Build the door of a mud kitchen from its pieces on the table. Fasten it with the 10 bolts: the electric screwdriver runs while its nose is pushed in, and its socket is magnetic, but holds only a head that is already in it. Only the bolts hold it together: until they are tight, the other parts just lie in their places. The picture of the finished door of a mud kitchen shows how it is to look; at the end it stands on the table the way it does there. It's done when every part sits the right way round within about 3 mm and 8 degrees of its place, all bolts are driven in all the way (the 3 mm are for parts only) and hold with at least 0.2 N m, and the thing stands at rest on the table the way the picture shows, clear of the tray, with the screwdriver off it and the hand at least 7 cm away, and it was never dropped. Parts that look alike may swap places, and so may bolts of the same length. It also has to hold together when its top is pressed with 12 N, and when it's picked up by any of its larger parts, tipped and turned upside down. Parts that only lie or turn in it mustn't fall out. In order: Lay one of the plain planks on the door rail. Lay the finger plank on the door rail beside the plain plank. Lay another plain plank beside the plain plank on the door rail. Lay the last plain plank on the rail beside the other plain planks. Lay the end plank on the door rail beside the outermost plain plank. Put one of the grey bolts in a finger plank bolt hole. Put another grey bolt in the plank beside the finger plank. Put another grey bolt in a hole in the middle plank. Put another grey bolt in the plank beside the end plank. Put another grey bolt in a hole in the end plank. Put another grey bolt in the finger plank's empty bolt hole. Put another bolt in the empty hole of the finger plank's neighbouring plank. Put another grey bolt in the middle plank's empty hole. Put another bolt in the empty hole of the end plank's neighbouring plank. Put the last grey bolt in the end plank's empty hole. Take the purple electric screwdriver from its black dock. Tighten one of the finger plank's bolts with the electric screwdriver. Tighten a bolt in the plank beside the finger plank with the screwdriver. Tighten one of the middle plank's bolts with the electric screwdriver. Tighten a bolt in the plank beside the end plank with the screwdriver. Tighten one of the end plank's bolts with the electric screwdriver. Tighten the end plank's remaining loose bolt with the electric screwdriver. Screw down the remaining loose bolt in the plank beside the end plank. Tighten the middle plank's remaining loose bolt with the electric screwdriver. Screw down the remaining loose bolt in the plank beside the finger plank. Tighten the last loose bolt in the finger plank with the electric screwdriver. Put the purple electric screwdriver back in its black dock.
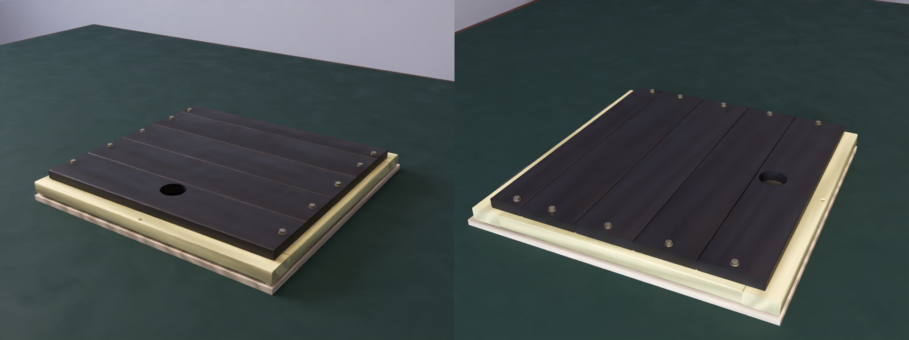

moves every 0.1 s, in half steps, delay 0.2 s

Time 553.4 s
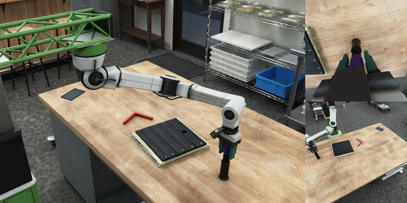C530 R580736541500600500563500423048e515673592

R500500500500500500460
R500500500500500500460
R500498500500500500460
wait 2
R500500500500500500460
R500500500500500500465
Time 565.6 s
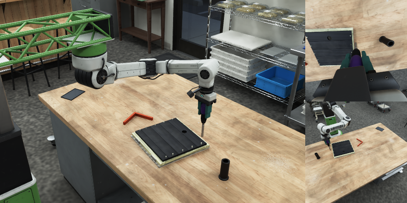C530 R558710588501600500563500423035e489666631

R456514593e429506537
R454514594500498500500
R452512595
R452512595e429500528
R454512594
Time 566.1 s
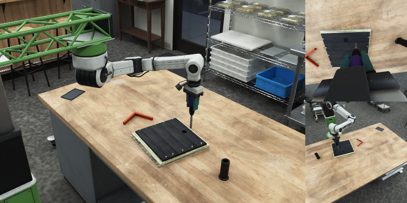C530 R546714613500600500564500423035e469668642

R454512594
R455512591
R454512590e445496514
R456510583
R461512572
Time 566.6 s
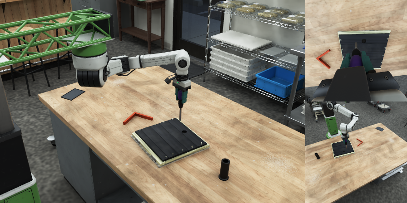C530 R533718638500600500564500423035e452669648

R472518557
R484522538
R494518517
R498512505
hold
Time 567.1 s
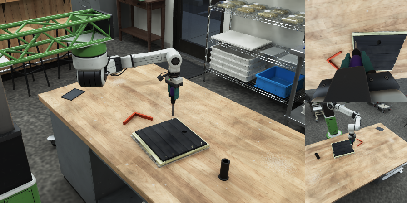C530 R525723655500600500564500423035e443670649

hold
hold
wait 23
R501502497
R501508497
R501510497
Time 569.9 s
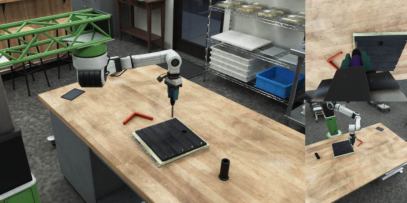C530 R525725656500600500564500423035e442671649

R500508500
R499506498
R499504498
R499504498
hold
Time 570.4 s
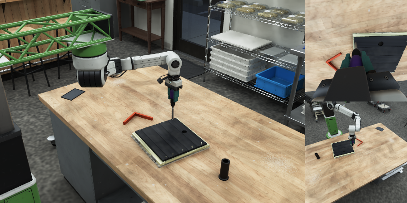C530 R525727656500600500564500423035e442672649

hold
hold
hold
hold
hold
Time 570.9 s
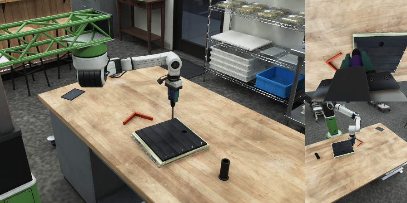C530 R525728655500600500564500423035e442672649

hold
hold
R500502500e503494501
R500506500
R497508499
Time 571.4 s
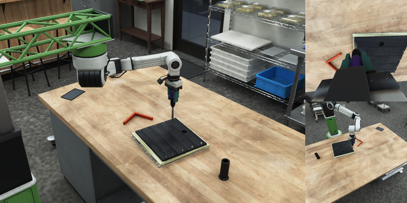C530 R525728655500600500564500423035e442672649

R497510499
R497510499
R500510500
hold
R497508499
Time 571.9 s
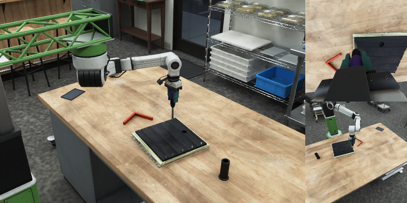C530 R525729656501600500564500423035e442672649

R497508499
hold
hold
R499508498
hold
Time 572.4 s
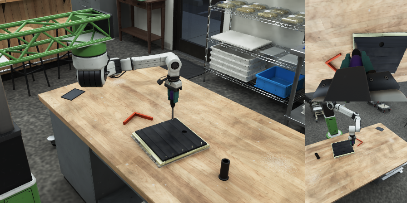C530 R525729656501600500564500423035e442672649

hold
R499508498
hold
hold
R499508498
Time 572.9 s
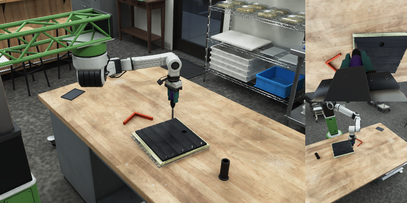C530 R525729656501600500564500423035e442672649

R499510498
hold
hold
hold
hold
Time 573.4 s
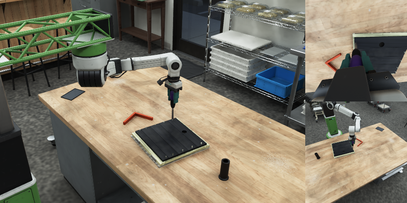C530 R525729656500600500564500423035e442672649

hold
R499510498
hold
hold
hold
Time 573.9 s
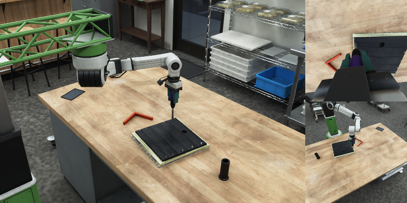C530 R525729656500600500564500423035e442673648

hold
hold
hold
hold
hold
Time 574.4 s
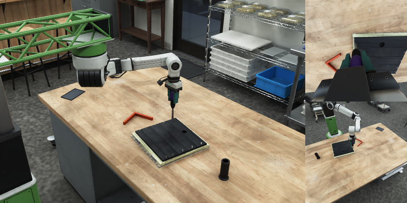C530 R525730656500600500564500423035e442673648

R498508501
hold
R499508498
R499508498
R499508498501502502500
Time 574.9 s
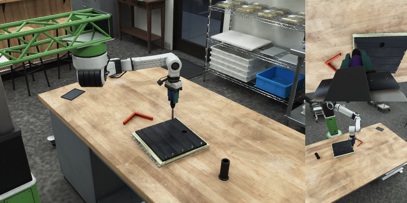C530 R525730656501600500564500423035e442673648

hold
R499510498
hold
R497508499
R497508499
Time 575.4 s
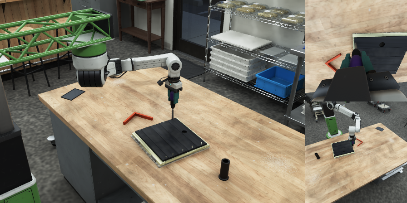C530 R525730656500600500564500423035e443673648

hold
hold
hold
R497510499
hold
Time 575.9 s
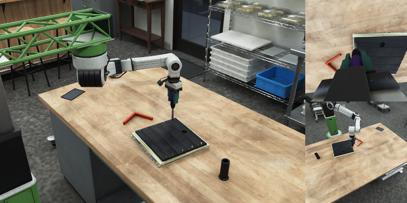C530 R525730655500600501564500423035e442673648

R499510498
hold
hold
hold
hold
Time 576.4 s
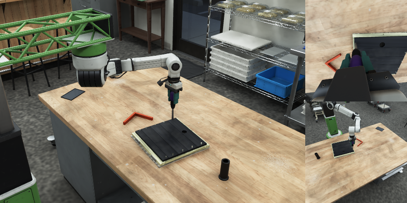C530 R525730655500600501564500423035e443673648

hold
hold
hold
hold
hold
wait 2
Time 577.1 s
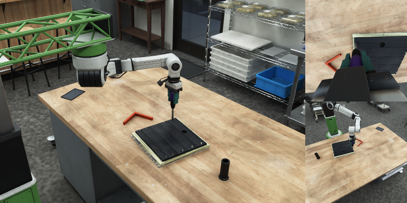C530 R525730655500600501564500423035e443673648

hold
hold
hold
R499508498
R499494498
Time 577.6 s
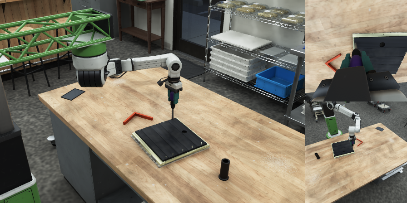C530 R525730655500600501564500423035e443673648

R497480499
R490472495
R479466489
R464476479e463492505
R451490471
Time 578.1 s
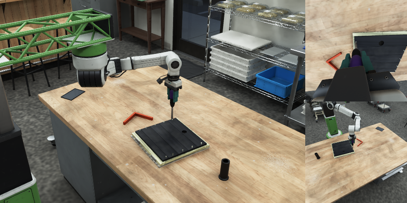C530 R523725654500600500563500423035e441671649

R452498473
R462502478
R475506486
R488508492
R497506497
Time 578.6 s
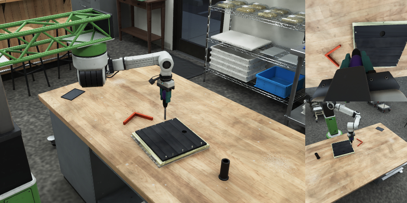C530 R513725649500600501563500423035e431673649

hold
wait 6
R500500500
R500504500
R501506497
R501506497
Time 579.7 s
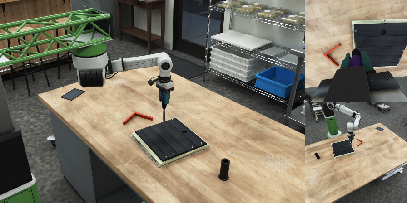C530 R512726648500600500563500423035e430674648

R500504500
hold
R500498500499498498500
hold
hold
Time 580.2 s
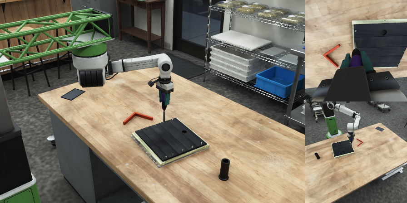C530 R512728648500600500564500423035e430675648

hold
hold
hold
hold
R500502500
R500504500
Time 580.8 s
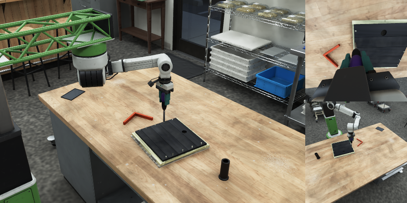C530 R512728648500600500564500423035e430675648

R501508497
R501510497
R501510497
R500510500
R500510500
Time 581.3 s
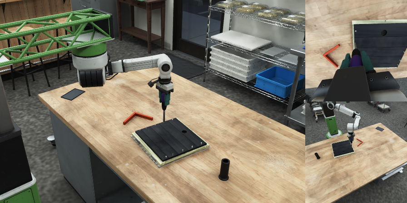C530 R512728648500600500564500423035e430675648

hold
R502508499
hold
R500508500
hold
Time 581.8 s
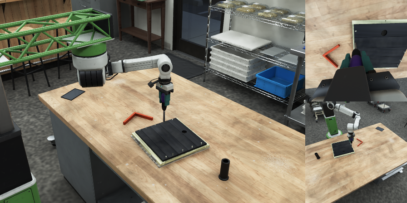C530 R512729648500600500564500423035e430676648

hold
hold
R500508500
hold
hold
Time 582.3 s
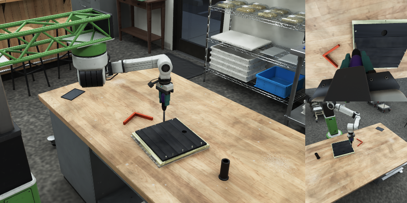C530 R512729648500600500564500423035e430676648

R499508498
hold
R500508500
hold
R502508499
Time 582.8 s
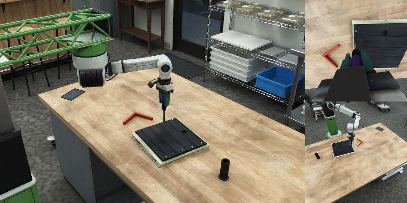C530 R512729648500600500564500423035e430676648

hold
R499510498
hold
hold
hold
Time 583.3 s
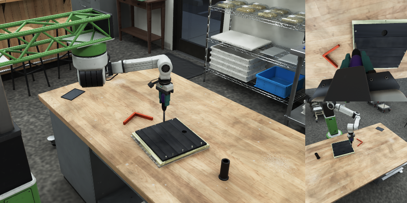C530 R512730648500600500564500423035e430676648

hold
hold
R502508499
R501510497
hold
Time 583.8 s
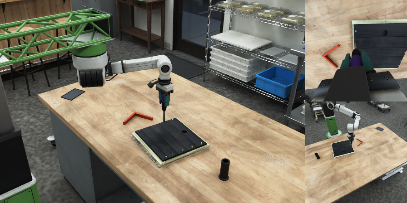C530 R512730648500600500564500423035e430676648

hold
hold
hold
R500508500
hold
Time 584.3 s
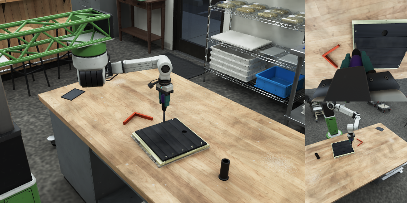C530 R512730648500600501564500423035e430676648

hold
R502508499
hold
R502510499
hold
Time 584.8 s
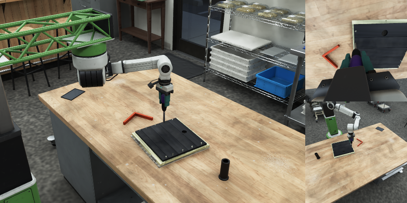C530 R512730648500600500564500423035e430676648

hold
hold
R502510499
hold
hold
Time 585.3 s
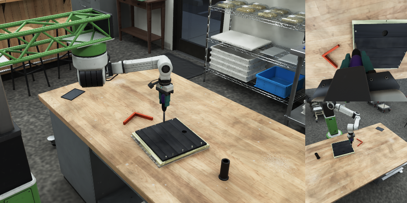C530 R512730648500600500564500423035e430676647

R499510498
R499512498e496500500
hold
hold
hold
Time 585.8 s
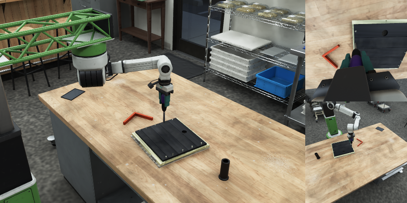C530 R512730648500600500564500423035e430676648

hold
hold
hold
hold
hold
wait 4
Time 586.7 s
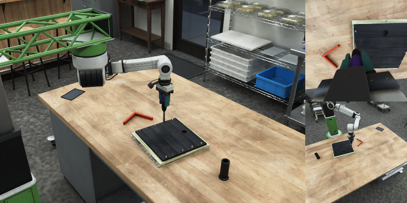C530 R512730648500600500564500423035e430675648

hold
hold
hold
hold
hold
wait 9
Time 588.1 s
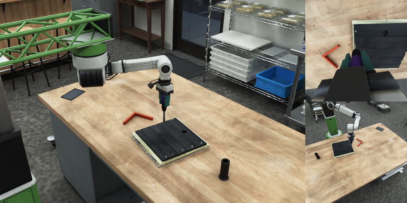C530 R512730648500600500564500423035e430675648

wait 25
R501506497
R499490498
R497476497
R488470492
R475470486
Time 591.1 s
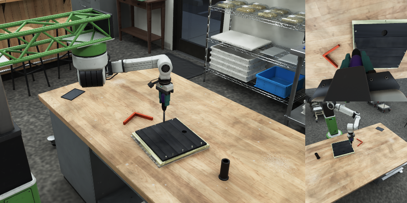C530 R512728648500600500564500423035e429675648

R457482476
R448494470
R452500473
R464504479e468502495
R481508488
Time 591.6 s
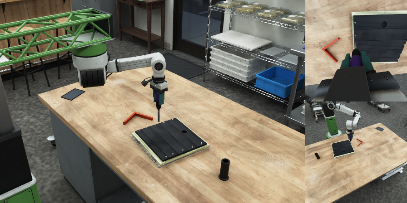C530 R503724642501600500564500423035e422675647

R492508495
hold
hold
hold
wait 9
R500502500
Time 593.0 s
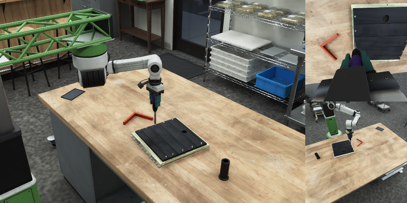C530 R499726640500600500564500423035e417676646

R498506501
R498506501501502502500
R501504502
hold
hold
hold
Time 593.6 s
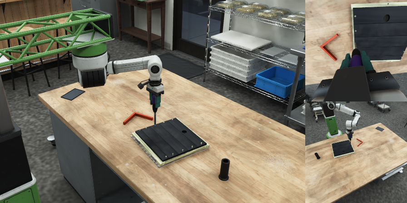C530 R499727640500600500563500423035e417677646

hold
hold
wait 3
R499500498
hold
R499500498
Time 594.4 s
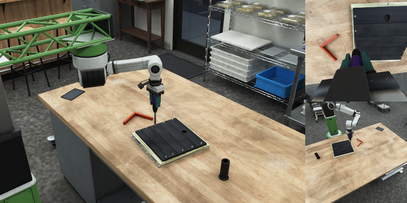C530 R499727641500600500563500423035e417677646

R501500497
R502500499
R503500501
R501498504
hold
